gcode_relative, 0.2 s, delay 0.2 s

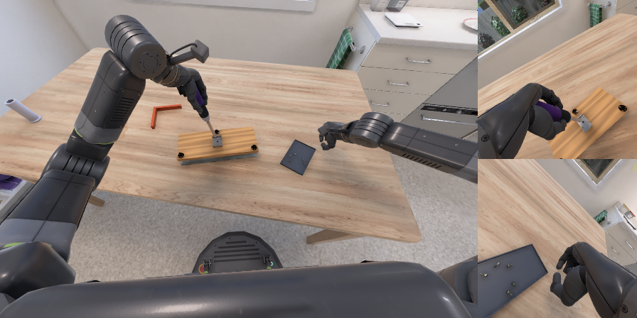R 471 -352 57, 0 0 -100, 99 -12 0, 1, tips 17 36 106, 18 59 108, 7 44 74, -10 40 66, -21 39 60. L 513 85 229, -7 -18 -98, -99 14 4, 22, tips 15 -27 124, 23 -63 125, 6 -67 124, -10 -43 57, -22 -42 51. Base. Head -3 53. Camera 108 -5 556, 53 -4 -85, -6 -100 0

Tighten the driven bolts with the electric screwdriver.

T1 G91 G1 X0.0 Y0.0 Z0.0 A0.0 B0.0 C0.0 S0.8
T2 G91 G1 X-7.1 Y-13.7 Z-2.7 A3.3 B-0.2 C-0.7 S7.7
